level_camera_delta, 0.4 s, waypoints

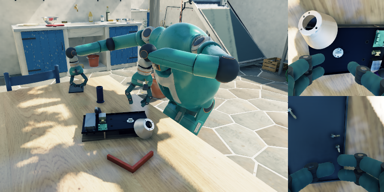R -425 566 1468, 16 99 1, 94 -16 29, 4, tips 0 -11 129, 12 10 130, -12 10 130. L -24 430 937, -19 97 13, -97 -17 -15, 36, tips 0 27 145, 12 -26 147, -12 -26 147. Base. Camera 590, 1 39 92, 100 -1 0

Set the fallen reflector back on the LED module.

R501500500500500500501t500500500i500499500m500499500 L515505485522447499499t500500500i500500500m500500500
